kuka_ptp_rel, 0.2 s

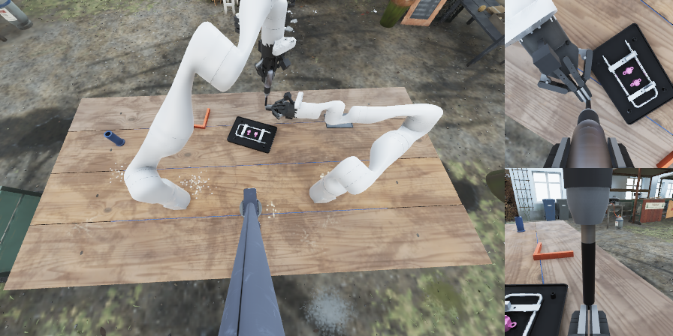R joints -57 96 -69 124 -11 -3 118, 501 -122 98, 37 89 -26, 92 -38 0, 2. L joints 57 51 46 40 146 -99 -64, 510 -99 282, -1 0 -100, -57 82 0, 34. Camera -104 -3 800, 36 -2 -93, -5 -100 0

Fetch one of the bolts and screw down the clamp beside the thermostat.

R: PTP_REL {A1 0.11, A2 -0.13, A3 0.10, A4 0.00, A5 -0.01, A6 -0.14, A7 -0.05}
R: GRIP(15.5)
L: GRIP(0.3)
